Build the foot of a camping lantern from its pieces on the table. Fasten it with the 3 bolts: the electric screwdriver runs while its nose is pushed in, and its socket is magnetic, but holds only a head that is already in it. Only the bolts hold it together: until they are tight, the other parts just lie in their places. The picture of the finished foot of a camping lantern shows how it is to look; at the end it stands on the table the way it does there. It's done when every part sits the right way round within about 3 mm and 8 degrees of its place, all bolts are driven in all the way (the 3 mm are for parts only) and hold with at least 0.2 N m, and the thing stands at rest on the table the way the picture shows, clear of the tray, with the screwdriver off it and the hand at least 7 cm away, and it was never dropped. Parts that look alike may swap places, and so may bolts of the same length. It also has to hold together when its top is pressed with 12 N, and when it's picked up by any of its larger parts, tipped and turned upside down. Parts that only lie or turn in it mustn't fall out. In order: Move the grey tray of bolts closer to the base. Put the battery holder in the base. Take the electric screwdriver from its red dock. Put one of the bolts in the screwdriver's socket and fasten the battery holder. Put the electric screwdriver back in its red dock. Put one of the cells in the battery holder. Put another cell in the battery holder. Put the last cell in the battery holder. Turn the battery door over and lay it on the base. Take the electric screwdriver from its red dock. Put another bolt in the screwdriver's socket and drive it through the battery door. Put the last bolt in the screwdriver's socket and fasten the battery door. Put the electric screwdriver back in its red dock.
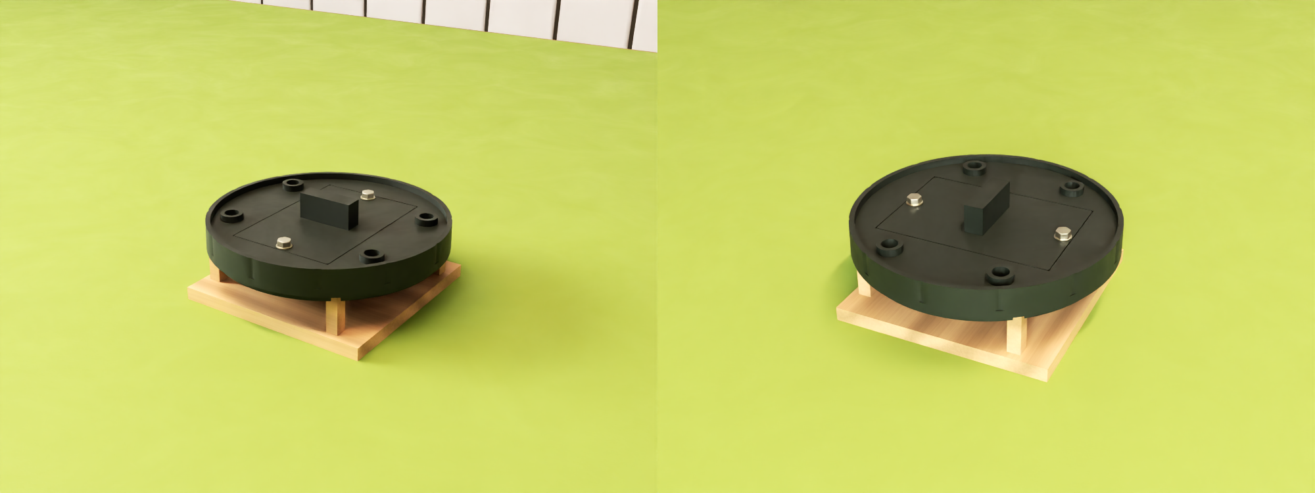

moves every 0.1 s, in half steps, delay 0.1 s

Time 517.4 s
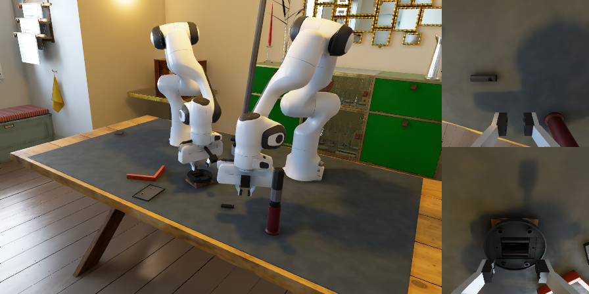C521 R482640559500600500418500443051e449510636 L525640502500600500599500487020e588504546

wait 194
R490500504500504500500 L500492500
R474498507500510500500 L500478500
R450498510500520500504 L492464510
R429500514500532500500 L478456528
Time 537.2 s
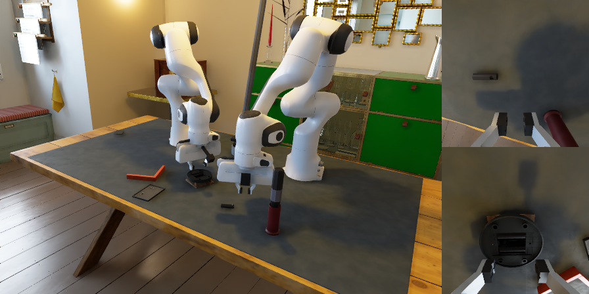C521 R477640561500600500414500449051e447508638 L525636503500600500599500487020e588502550

R410502521500540500500 L464470551
R402498524500546500500e485484526 L454498569
R399498528500548500500 L450522579
R399498531500548500500 L450530581500500500500
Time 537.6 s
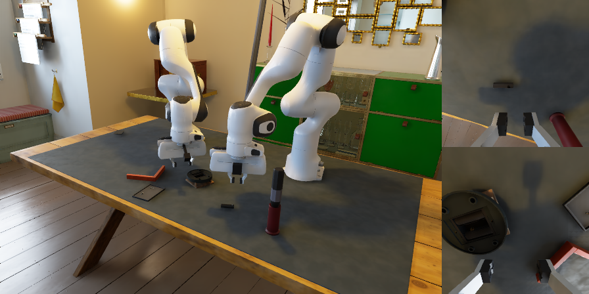C521 R457640566500600500402500479055e444505643 L515634516500600500599500487020e584500556

R399498535500548500500 L454536574
R401498538500550500503 L459546563
R402498543501550502500 L471556544
R401498548501550502497 L487562525
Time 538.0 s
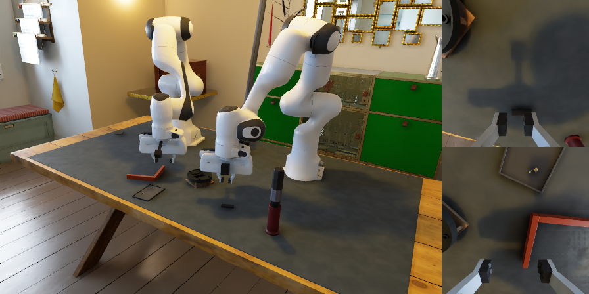C521 R436639574500600500401500516058e439502648 L507643529500600500599500487020e577505549

R402498550500550500500 L499556510
R403502552500552500500 L500540504
R406504554501554502500 L498522501
R412502555501554502500
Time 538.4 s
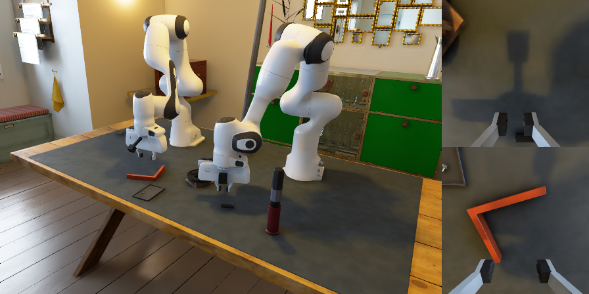C521 R413640586500600500417500556054e436500653 L507652531500600500599500487020e572510543

R414500559500554500500
R416500565500554500500
R418500568501556502503
R420500569501556502500 L500500500
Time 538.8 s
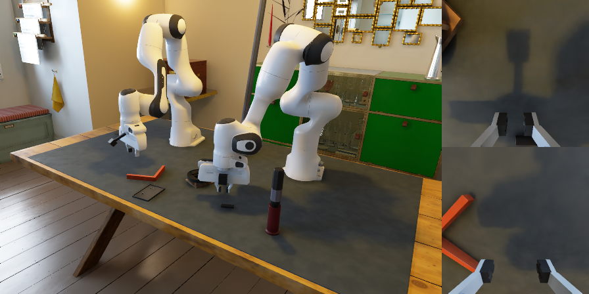C521 R396640599500600500447500585057e432499658 L507652531500600500599500487020e572510542

R424500571502556499500
R426498575500556500500
R429498578501556502500
R432498583501556502500
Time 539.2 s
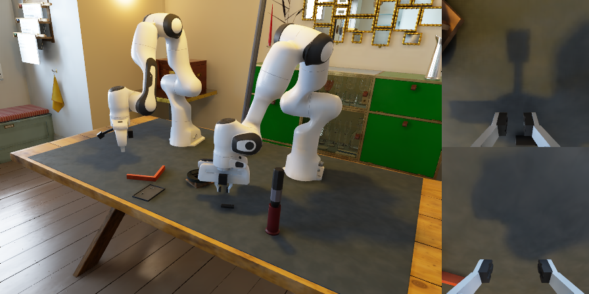C521 R380639615500600500486500599057e429498663 L507652531500600500599500487020e572510542

R437498587502554499500
R442498591500554500505
R445500593501554502503
R452502596501556502500
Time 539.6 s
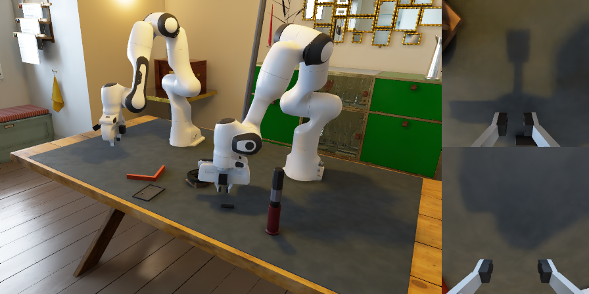C521 R368639635500600500526500596060e426498668 L507652531500600500599500487020e572510542

R455502597500554500500
R457500598500554500500
R460498598503552501500
R463502599503552501500
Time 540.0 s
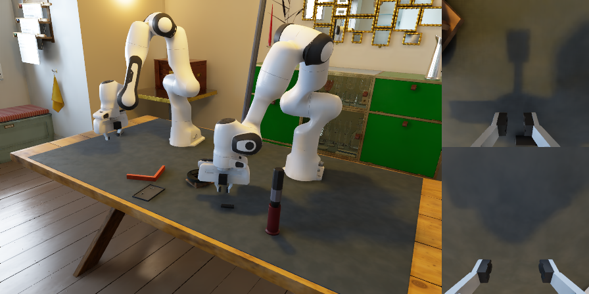C521 R360639653500600500558500582060e424497673 L507652531500600500599500487020e572510542

R464502601500552500500
R469500605500550500505
R472496605501550502500e491502515
R476498605503550501500
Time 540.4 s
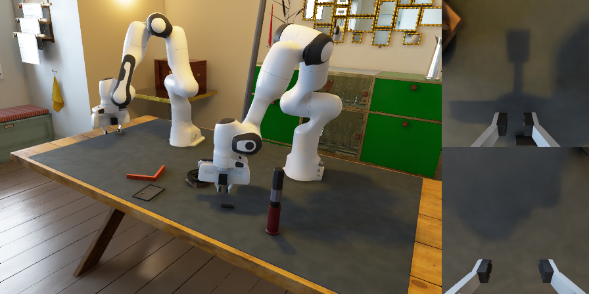C521 R353639674500600499584500554065e421498677 L507652531500600500599500487020e572510542

R480498603502548499500
R484502602502546499500
R487504600501546502500
R489506599501544502500
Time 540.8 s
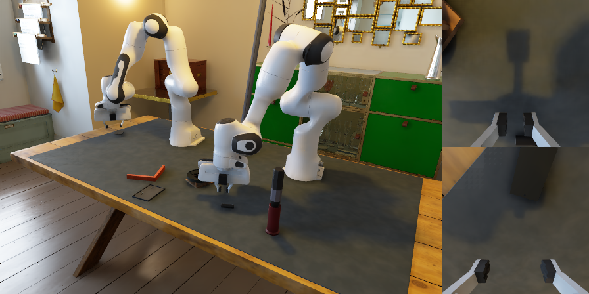C521 R349639698500600500598500518065e418499680 L507652531500600500599500487020e572510542

R492514588500538500503
R498530568502528499500
R501540542502516499495
R500536519
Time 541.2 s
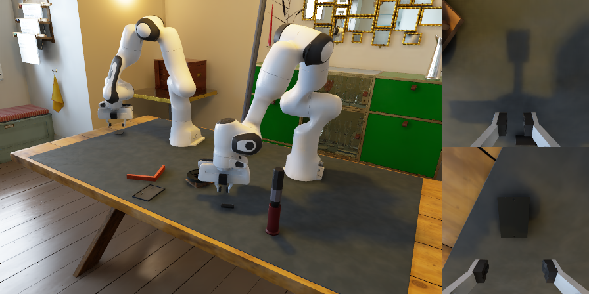C521 R348644711501600500600499500068e409503681 L507652531500600500599500487020e572510542

R499522503501502502500
R499510498501500502506
hold
hold
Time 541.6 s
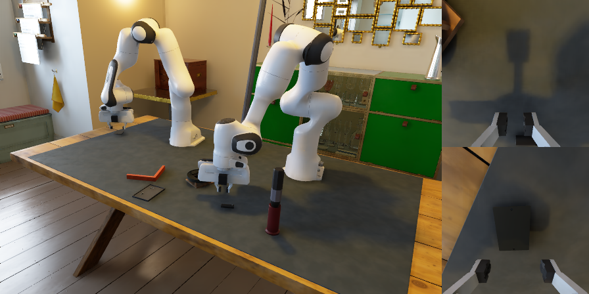C521 R348647711500600500600500499064e406505680 L507652531500600500599500487020e572510542

hold
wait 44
L502500492
L505500478
L506502454
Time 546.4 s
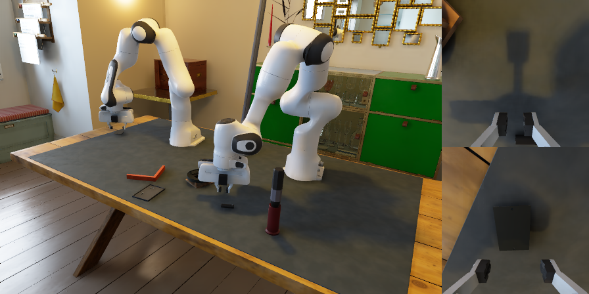C521 R348647711500600500600500500064e406505680 L507652528500600500599500487020e572511542

L508502426500498500500
L512502414
L514502420
L510504441
